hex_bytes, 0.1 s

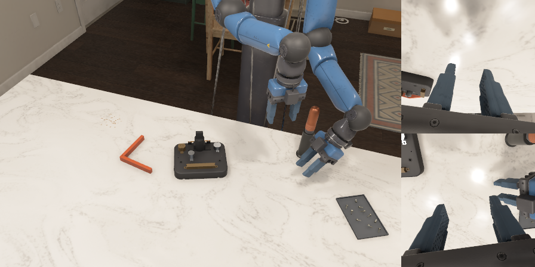R 235 653 786, 0 100 0, 98 0 19, 58. L 330 837 748, -57 81 -15, 26 0 -97, 36. Base. Camera 1674, 0 68 74, 100 0 0

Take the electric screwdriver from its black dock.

80080080080080080060F8008008008008008009F170E87F804
